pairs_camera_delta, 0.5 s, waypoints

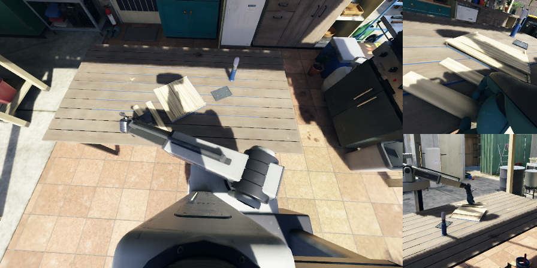R -412 -104 990, -30 11 95, 76 -58 30, 18, tips 17 22 105, 17 73 105, 6 36 86, -9 31 78, -18 32 70. Base. Camera 884, 0 -36 -93

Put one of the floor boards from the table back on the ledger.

position x=+0 y=+2 z=+3 rotation rx=-0.2 ry=-0.2 rz=+0.1 grip=-18 thumb thumb_x=+1 thumb_y=+9 thumb_z=-3 index index_x=+1 index_y=-8 index_z=-2 middle middle_x=+1 middle_y=-3 middle_z=-9 ring ring_x=+0 ring_y=-2 ring_z=-8 little little_x=+2 little_y=-2 little_z=-9 | base forward=+0 left=+0 turn_left=+0.0
